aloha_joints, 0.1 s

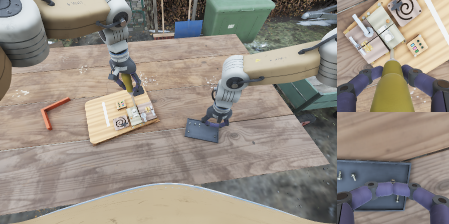R joints 91 16 -122 90 -61 -1 -95, 385 -204 24, -2 -7 -100, -18 -98 7, 0, tips 0 -6 129, 0 5 130. L joints 100 -2 -119 46 -77 26 38, 499 162 152, -2 3 -100, 18 98 2, 22, tips 0 19 145, 0 -19 146. Torso joints 500. Base. Head 0 57. Camera 93 -1 596, 54 0 -84, 0 -100 0
[1.751, -0.032, -2.069, 0.803, -1.339, 0.447, 0.655, 0.17, 0.000, 0.019, 0.145, 0.000, -0.019, 0.146, 1.588, 0.272, -2.137, 1.566, -1.071, -0.012, -1.661, 0.00, 0.000, -0.006, 0.129, 0.000, 0.005, 0.130, 0.500, 0.000, 0.000, 0.000, -0.001, 0.994]

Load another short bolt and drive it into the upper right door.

[1.752, -0.033, -2.069, 0.802, -1.340, 0.448, 0.654, 0.05, 0.000, -0.010, 0.131, 0.000, 0.023, 0.119, 1.588, 0.272, -2.137, 1.566, -1.071, -0.012, -1.661, 0.00, 0.000, -0.002, 0.126, 0.000, 0.002, 0.129, 0.500, 0.000, 0.000, 0.000, -0.002, 0.994]
